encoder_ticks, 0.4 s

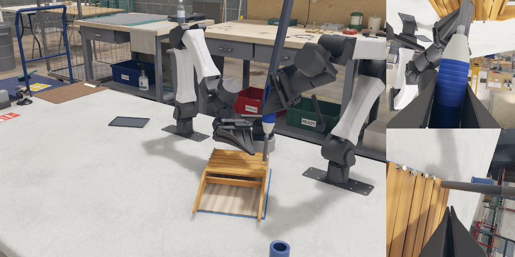R joints 66 -1 137 -15 102 87, 234 107 106, 53 68 -50, 17 49 85, 3. L joints 12 -37 118 65 34 -54, 214 143 235, 14 -88 -46, 99 12 6, 37. Camera 1151 657 618, -71 -59 -38, -64 77 -2
2795,2036,3603,1880,3204,3038,3,2185,1624,3391,2787,2435,1431,37

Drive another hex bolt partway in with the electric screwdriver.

2795,2036,3603,1880,3204,3038,2,2185,1609,3391,2790,2435,1431,27
